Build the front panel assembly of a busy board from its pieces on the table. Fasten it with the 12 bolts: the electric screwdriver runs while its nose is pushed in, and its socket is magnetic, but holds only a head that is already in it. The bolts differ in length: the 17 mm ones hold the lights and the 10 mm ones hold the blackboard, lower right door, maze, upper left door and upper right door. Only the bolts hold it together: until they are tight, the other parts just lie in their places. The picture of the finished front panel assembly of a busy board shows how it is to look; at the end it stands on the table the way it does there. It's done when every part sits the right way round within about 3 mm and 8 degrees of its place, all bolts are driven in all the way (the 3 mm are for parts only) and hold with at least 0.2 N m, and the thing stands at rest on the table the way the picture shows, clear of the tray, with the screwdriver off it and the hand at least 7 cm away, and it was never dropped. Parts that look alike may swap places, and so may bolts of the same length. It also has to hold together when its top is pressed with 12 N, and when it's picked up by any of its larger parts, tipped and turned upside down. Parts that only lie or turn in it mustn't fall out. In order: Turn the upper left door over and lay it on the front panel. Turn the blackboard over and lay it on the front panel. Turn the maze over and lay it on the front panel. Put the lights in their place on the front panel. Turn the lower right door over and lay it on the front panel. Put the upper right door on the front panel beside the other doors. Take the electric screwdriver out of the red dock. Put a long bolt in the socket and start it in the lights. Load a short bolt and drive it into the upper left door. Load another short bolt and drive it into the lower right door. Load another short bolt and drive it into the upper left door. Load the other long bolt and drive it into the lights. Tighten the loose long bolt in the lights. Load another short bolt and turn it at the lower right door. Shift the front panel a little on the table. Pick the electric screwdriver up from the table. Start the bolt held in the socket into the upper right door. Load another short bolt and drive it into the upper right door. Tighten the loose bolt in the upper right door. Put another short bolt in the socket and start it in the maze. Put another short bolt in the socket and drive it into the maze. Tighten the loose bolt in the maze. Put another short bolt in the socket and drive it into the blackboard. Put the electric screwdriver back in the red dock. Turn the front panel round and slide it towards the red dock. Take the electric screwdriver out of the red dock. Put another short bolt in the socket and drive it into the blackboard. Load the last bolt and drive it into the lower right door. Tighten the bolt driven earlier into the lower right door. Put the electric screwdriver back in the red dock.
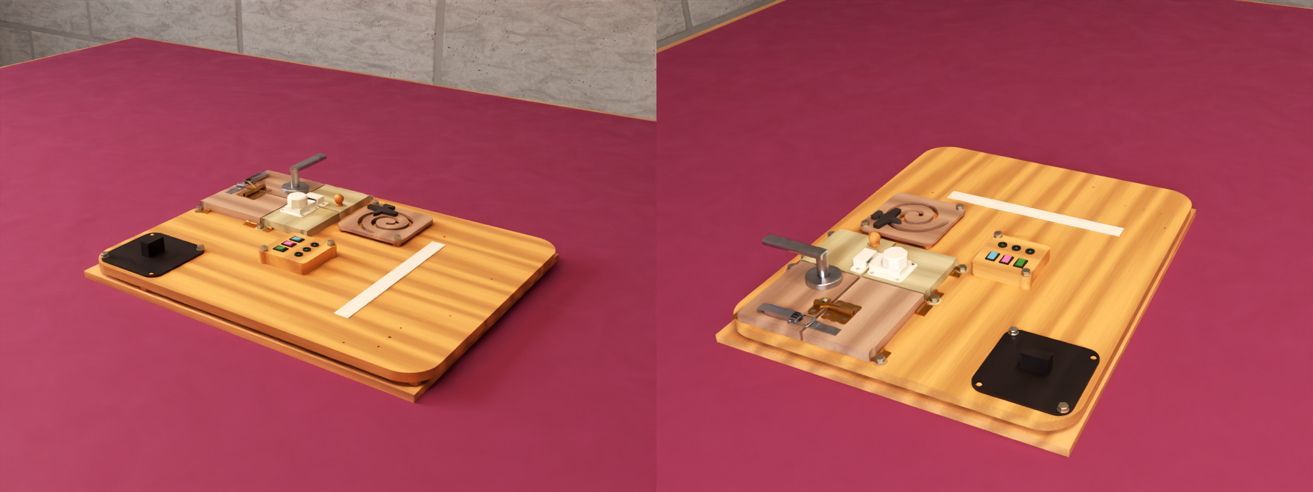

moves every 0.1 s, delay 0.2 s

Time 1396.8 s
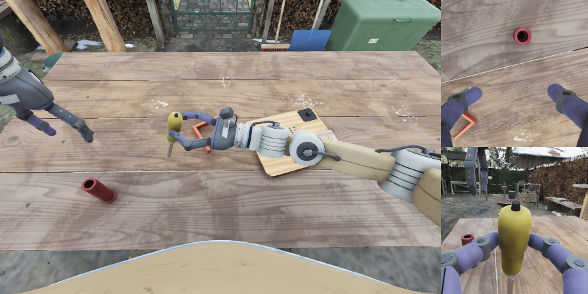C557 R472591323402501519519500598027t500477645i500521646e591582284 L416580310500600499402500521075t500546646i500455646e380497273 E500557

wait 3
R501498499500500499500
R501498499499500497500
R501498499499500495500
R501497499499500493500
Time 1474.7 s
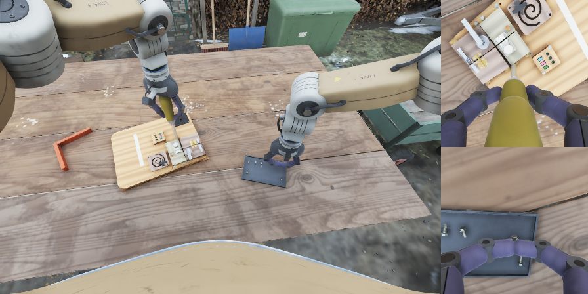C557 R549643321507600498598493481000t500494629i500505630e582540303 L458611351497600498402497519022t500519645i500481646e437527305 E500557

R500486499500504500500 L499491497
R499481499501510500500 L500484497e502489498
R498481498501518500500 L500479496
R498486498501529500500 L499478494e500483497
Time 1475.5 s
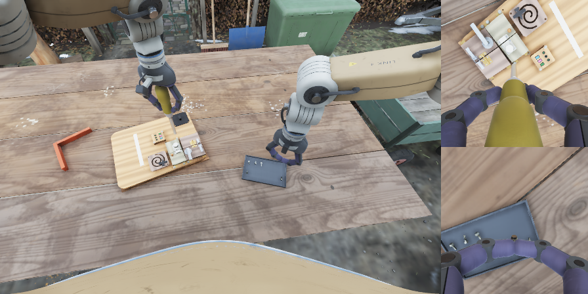C557 R548634321505600498577495436000t500494629i500505630e585536303 L458601350497600499402497519022t500519645i500481646e435519303 E500557

R497497499501543500500 L502495490
R497497499501544500500e500502500 L502494490
R496497498501545501500e500498500 L501494490e497495498
R496497498501544501500 L501495490
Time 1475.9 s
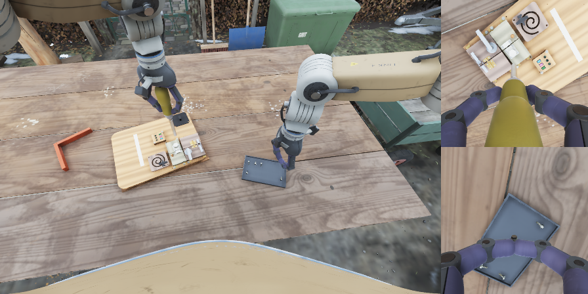C557 R546634321503600498530497405000t500494629i500505630e587540302 L459599347497600499402497519022t500519645i500481646e432516303 E500557

R497496499500544500500e500502500 L502494490
R497498498500544500500e499500500 L502495489e498494498
R497497499500544501500 L502495489
R496496499500545501500 L502493490
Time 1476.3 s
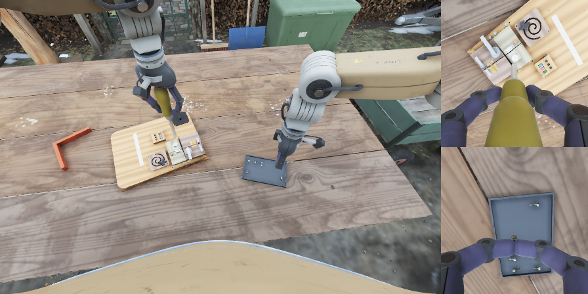C557 R545632322501600498458498409000t500494629i500505630e587538302 L460596343497600499402497519022t500519645i500481646e430512302 E500557

R497498498499544501500e500501500 L502496490499500499500
R497497498499544501500 L501494490
R496497498498543501500 L501495490
R496497498498544501500e499500500 L502495490e501495498
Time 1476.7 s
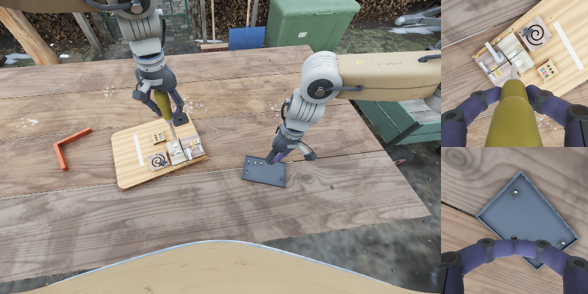C557 R543633322498600498411497454000t500494629i500505630e588540302 L461596340497600498402498519022t500519645i500481646e428511301 E500557

R497497499498544500500 L502494491500501500500
R497497499498543500500e499501500 L502494491e501493497
R497497498497543501500e500501500 L502495490
R496496498497544501500e500498500 L502494490
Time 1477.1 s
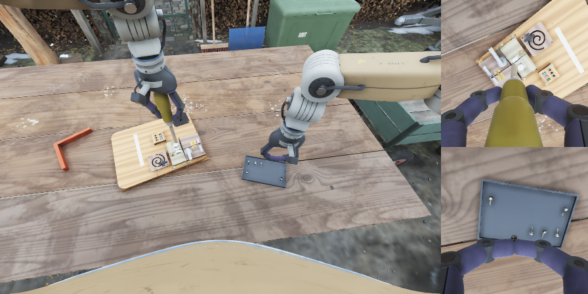C557 R542632322496600497402496518000t500494629i500505630e589541301 L462594336497600498402498520022t500519645i500481646e426508301 E500557

R496497498497544500500 L502494491
R496497498497543500500 L502495491
R496496498497539502500 L502495490
R493496497496533504500e504505499 L502494490
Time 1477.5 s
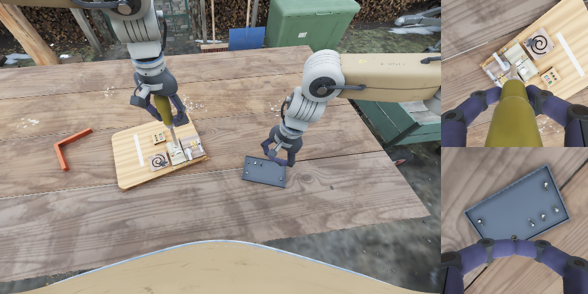C557 R541632321494600497428498569000t500494629i500505630e589542301 L463594333497600498402498520022t500519645i500481646e425506300 E500557

R489497495496526505500 L502494490
R485497494497518508500 L502494491
R483496493498512510500 L502494491
R482497492498508511500 L502495491
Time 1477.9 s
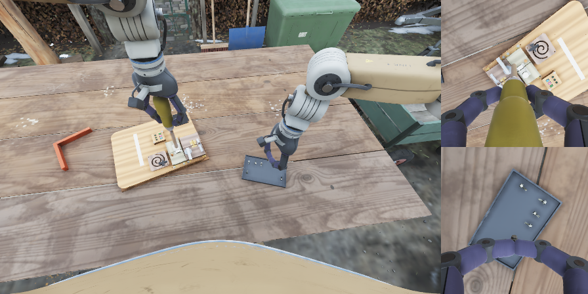C557 R537630320486599496473500596000t500494629i500505630e591543300 L464591329497600498402497520022t500519645i500481646e424505299 E500557

R481497492498506511500 L501495490
R481497492498506511500 L502495490
R481496493498506512500 L502495490e501495498
R482497492498506512500 L502495490
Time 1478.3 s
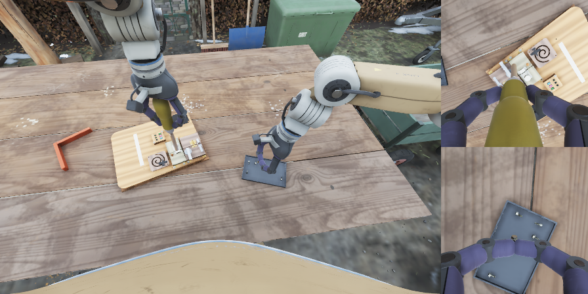C557 R529629317470595496485500599000t500494629i500505630e596548298 L465590326497600498402498520022t500519645i500481646e423504298 E500557

R483497492499505511500 L502494491e502494497
R483497492499505512500 L502494491e502493496
R483497493500505512500 L501495491
R483497493500505512500 L502495491
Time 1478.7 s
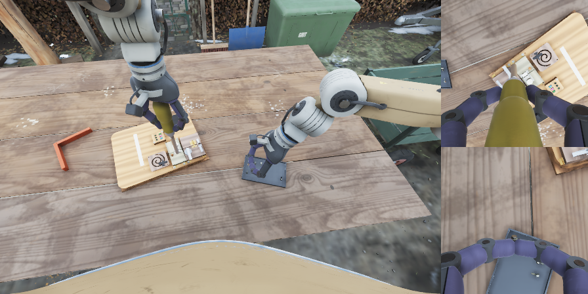C557 R520628315454589497493500600000t500494629i500505630e600553295 L466588322497600498402497520022t500519645i500481646e422501297 E500557

R482497493500505512500 L502495490
R484498493500505511500 L502494490e500496498
R485498493500505511500 L502494491499500499500
R485498493501504512500 L502495491
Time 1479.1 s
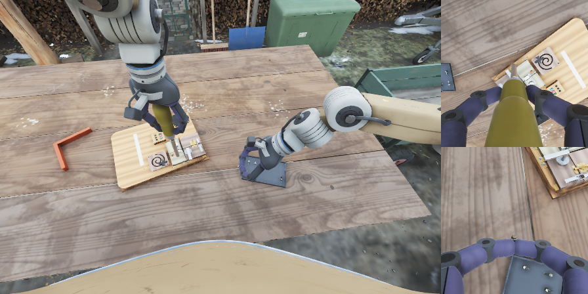C557 R512627312439579500501500600000t500494629i500505630e604559291 L467587318497600498402497520022t500519645i500481646e422499296 E500557

R485498493501504512500 L501495491
R485498493501504512500 L501494491
R486498493501504512500 L502494491
R486498493501503512500 L502495490
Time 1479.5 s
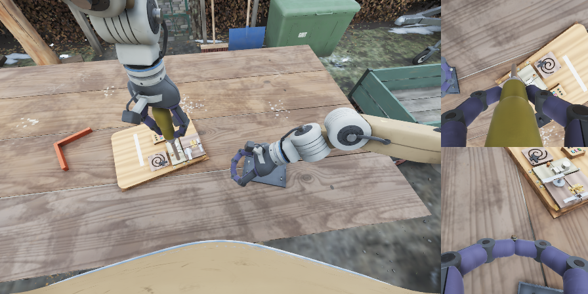C557 R506627310427568505507500600000t500494629i500505630e606566286 L468585315498600497402498520022t500519645i500481646e421498296 E500557

R486498494501503511500 L502495490
R487498494502503511500 L502495491
R487498494502503512500 L501495491
R488498495502503512500 L502494491500501500500
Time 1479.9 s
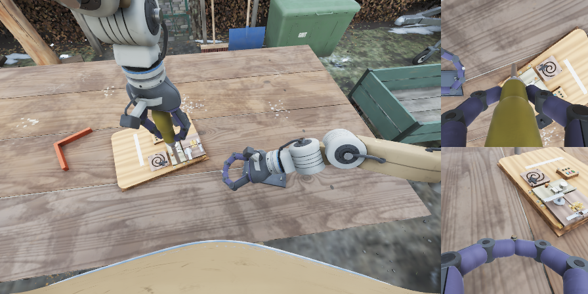C557 R499626308417555510512500599000t500494629i500505630e607573280 L469584312498600497402498520022t500519645i500481646e421497295 E500557

R489498495502503511500 L502494491
R489499494502503511500 L502495491
R489499494502502512500 L503495491
R490499495502502512500 L505496492
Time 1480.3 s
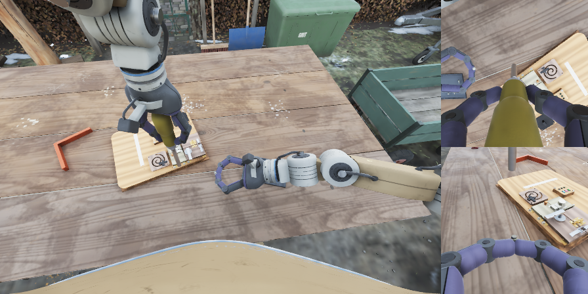C557 R494626306410540515516500599000t500494629i500505630e607580274 L470582308498600498402498521022t500519645i500481646e421496294 E500557

R491499496502502511500 L509497494e509497499
R492499496502501511500 L514499496
R493499497502501511500 L517500498
R494499497502501511500 L518500498
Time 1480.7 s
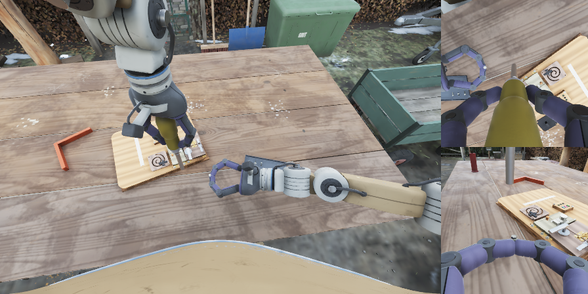C557 R490625305405524518518500598000t500494629i500505630e605587269 L473581306498600498402498521022t500519645i500481646e423495294 E500557

R494499497503501510500 L518501498
R495499497502501509500 L517503499
R495499497502501508500 L516504499
R496499498501501506500 L512506499
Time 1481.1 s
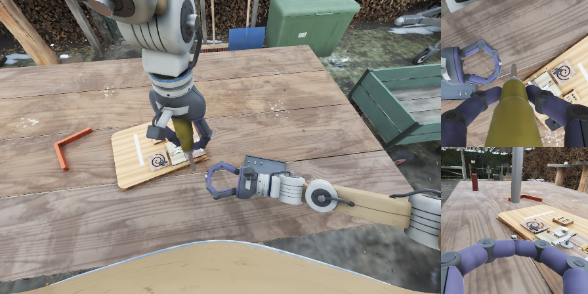C557 R487625304402510519519500598000t500494629i500505630e601592265 L480582305497600497402498521022t500519645i500481646e431496294 E500557

R497499498501500504500 L509506498
R498499499 L505504499
L503502499
hold
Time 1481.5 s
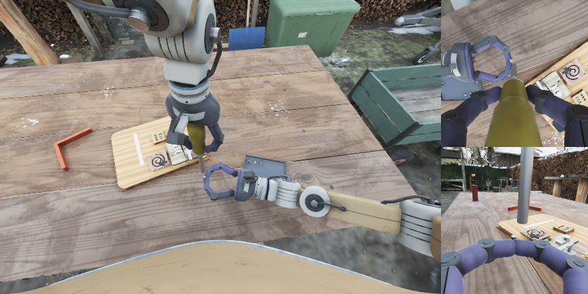C557 R486625303402500520520500598000t500494629i500505630e598595263 L486586305497600497402498521022t500519645i500481646e437498295 E500557

hold
hold
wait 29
L499500497500496500500
L499503495500489500500
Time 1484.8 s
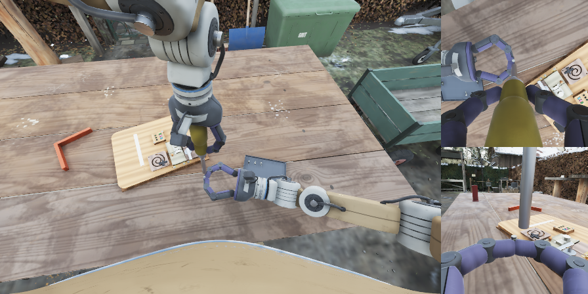C557 R486625303402500520520500598000t500494629i500505630e597595263 L487587306498600497402498521022t500519645i500481646e438499296 E500557

L499503494500485500500
L498501494500484500500
L498500495500484500500
L499500497500484500500e498501501
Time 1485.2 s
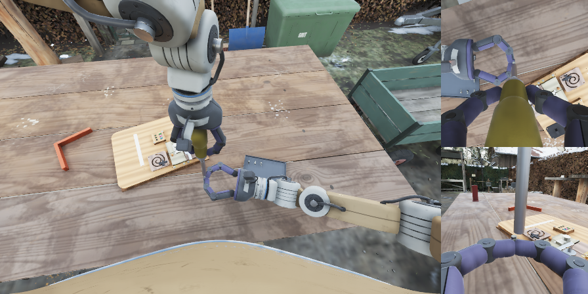C557 R486625303402500520520500598000t500494629i500505630e597595263 L487588304498600497400498508022t500519645i500481646e437500297 E500557

L499499498500484500500
L499499499500484500500
L500499499500484500500e499501500
L500498498501484500500e500496498
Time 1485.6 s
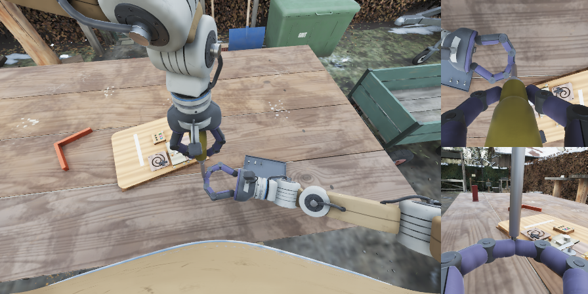C557 R486625304402500520520500598000t500494629i500505630e597595263 L486589303498600497401498483022t500519645i500481646e437501297 E500557

L500498497501488500500
L499499497500494500500e500498499
hold
R499498499 L498498499
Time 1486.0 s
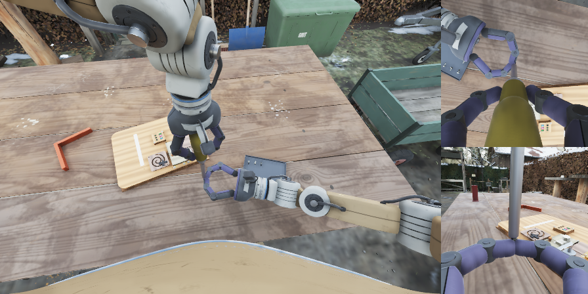C557 R486625304402500520520500598000t500494629i500505630e597595263 L487589303499600497408498462022t500519645i500481646e437501297 E500557

L498498500
L498499500
L499499500
hold
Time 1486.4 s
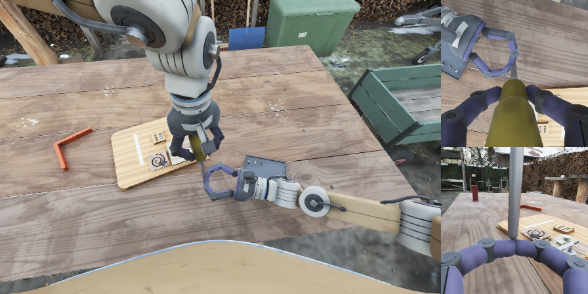C557 R486625303402500520520500598000t500494629i500505630e597595263 L486589303499600497408498461022t500519645i500481646e436500297 E500557

L500499499
L501499498
L500499497
hold
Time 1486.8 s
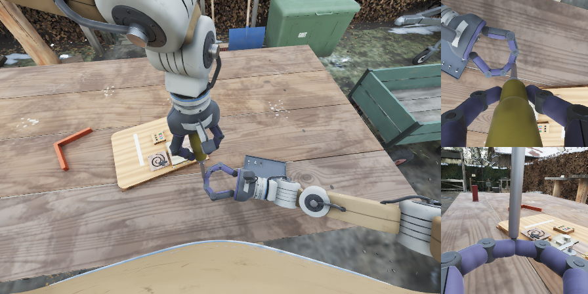C557 R486625303402500520520500598000t500494629i500505630e597595263 L486589303499600496408498461022t500519645i500481646e436501297 E500557

L498499498
L498500499
hold
L499499500
